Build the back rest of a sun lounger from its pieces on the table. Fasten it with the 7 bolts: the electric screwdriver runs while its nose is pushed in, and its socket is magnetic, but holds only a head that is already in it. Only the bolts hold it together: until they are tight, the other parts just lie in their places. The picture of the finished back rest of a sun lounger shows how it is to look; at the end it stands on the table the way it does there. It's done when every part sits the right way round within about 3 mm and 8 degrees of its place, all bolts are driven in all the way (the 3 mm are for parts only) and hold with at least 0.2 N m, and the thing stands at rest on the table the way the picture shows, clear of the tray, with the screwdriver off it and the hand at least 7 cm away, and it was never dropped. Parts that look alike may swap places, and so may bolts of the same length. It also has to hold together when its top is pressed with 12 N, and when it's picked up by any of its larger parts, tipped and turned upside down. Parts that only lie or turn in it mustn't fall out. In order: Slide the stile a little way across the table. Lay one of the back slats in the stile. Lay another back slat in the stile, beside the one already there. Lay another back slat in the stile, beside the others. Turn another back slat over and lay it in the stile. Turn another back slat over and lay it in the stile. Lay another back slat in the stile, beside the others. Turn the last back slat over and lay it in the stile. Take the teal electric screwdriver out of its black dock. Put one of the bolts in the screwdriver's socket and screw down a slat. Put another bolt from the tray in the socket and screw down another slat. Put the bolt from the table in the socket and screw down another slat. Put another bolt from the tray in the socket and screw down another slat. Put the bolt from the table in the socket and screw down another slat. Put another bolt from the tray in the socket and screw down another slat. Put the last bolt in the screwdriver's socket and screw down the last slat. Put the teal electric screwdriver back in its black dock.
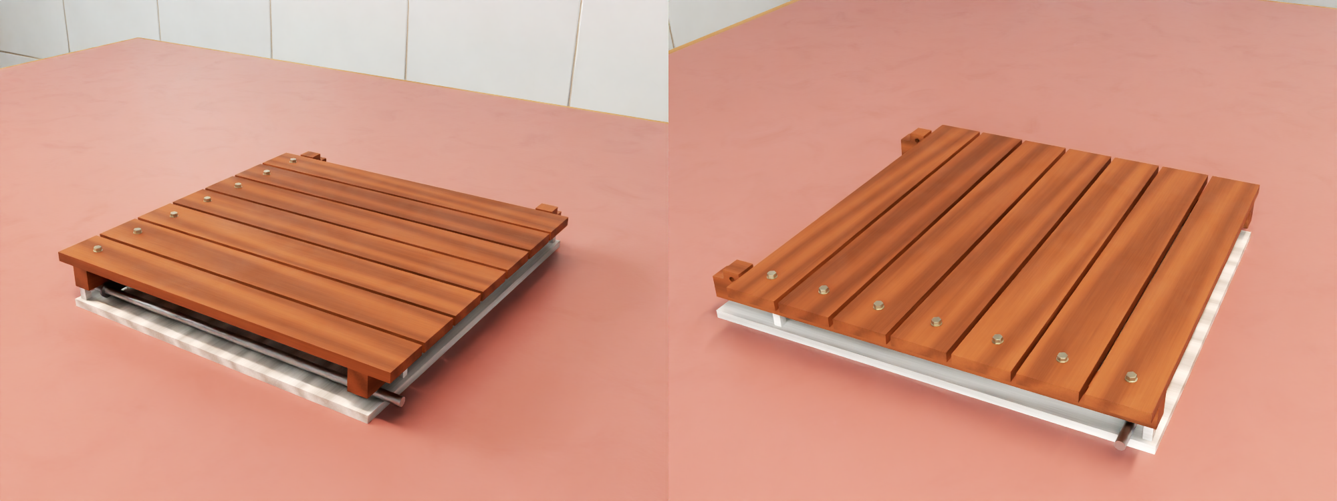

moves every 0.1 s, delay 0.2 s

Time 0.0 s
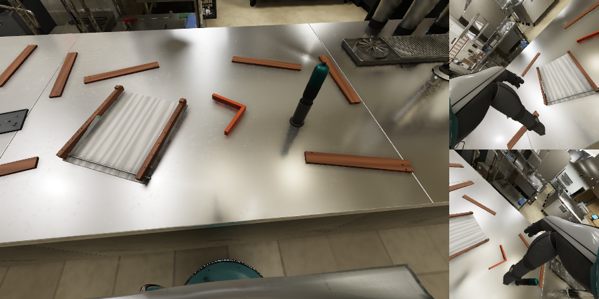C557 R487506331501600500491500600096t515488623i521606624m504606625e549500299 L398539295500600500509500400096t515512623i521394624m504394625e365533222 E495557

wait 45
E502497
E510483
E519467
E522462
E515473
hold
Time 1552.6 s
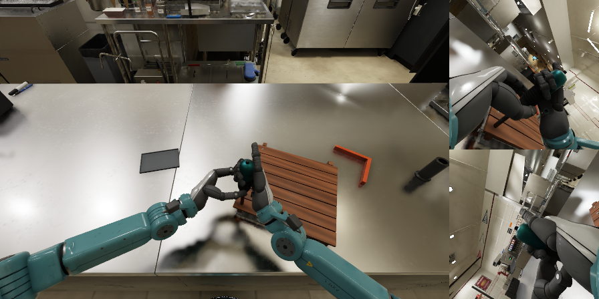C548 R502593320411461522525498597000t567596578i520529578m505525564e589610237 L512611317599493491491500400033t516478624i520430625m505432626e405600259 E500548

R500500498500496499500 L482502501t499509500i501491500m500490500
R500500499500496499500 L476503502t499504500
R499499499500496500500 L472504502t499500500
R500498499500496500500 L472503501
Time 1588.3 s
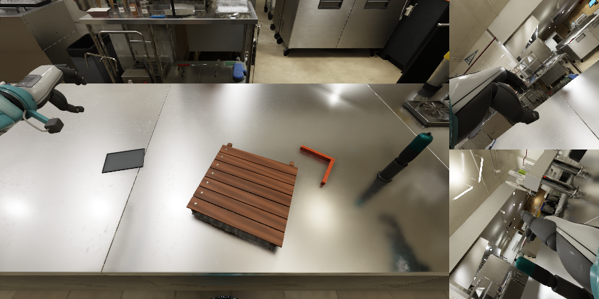C548 R656596332460461583590498543000t564595580i523581605m505584611e626578231 L406569359500577564500564423056t515489624i521418625m505418626e369558247 E500548

hold
hold
hold
hold
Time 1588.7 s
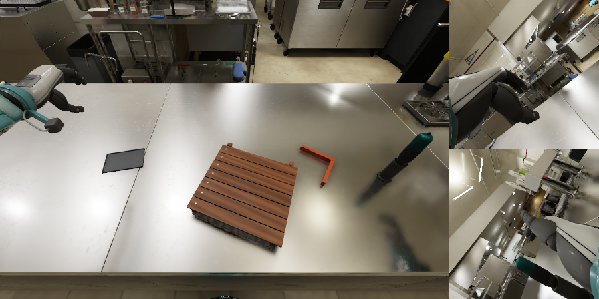C548 R656596332460461583590498543000t564595580i523581605m505584611e626578231 L406569359500577564500564423056t515489624i521418625m505418626e369558247 E500548

done
